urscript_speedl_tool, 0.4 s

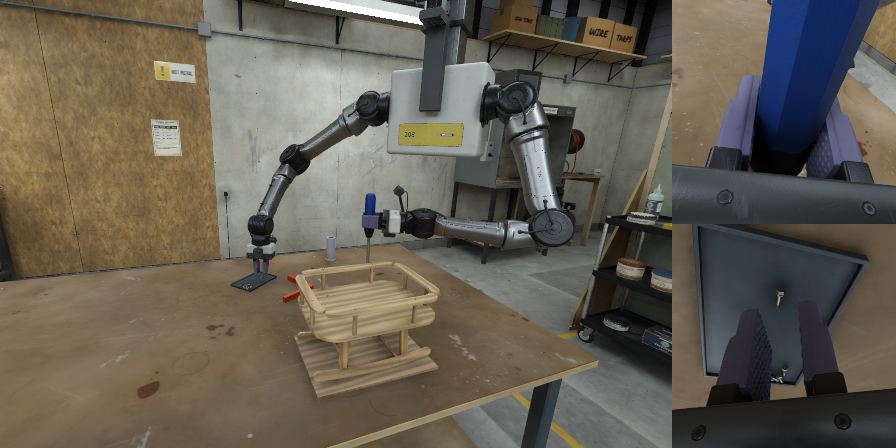R -272 481 1121, -1 100 -7, 100 0 -8, 22. L 101 234 961, -99 1 17, 17 -1 99, 32. Base. Camera 519, 1 25 97, 100 -3 0

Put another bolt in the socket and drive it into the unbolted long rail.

speedl(in_tool([-0.008, -0.003, 0.019, 0.01, 0.00, 0.14]), a=5) # right
rq_move(172) # right
speedl(in_tool([0.000, 0.000, 0.000, 0.00, 0.00, 0.00]), a=5) # left
rq_move(199) # left
set_base([0.000, 0.000, 0.000])
